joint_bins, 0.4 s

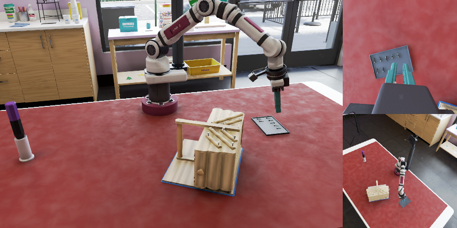R joints -45 48 75 1 60 -49, 325 410 107, -8 25 -97, 92 -35 -17, 13. Camera 1202 -152 570, -88 15 -45, 18 98 -2

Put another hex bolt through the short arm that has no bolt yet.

110 157 114 103 111 97 41
